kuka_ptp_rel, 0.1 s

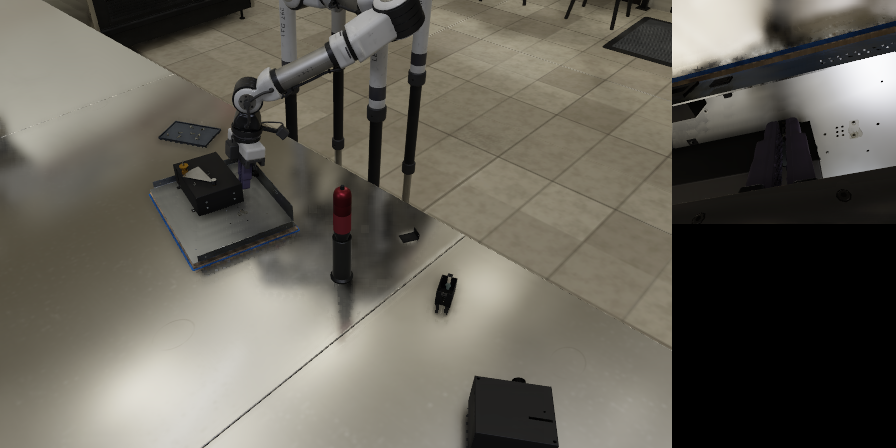R joints -74 98 116 127 103 56 152, 620 84 51, 13 -8 -99, 44 90 -2, 6. Torso joints 675. Base. Camera 1429 884 856, -64 -42 -64, -55 83 0

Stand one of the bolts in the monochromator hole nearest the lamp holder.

PTP_REL {A1 -0.32, A2 -0.32, A3 0.22, A4 -0.04, A5 0.35, A6 -0.50, A7 0.20}
GRIP(0.4)
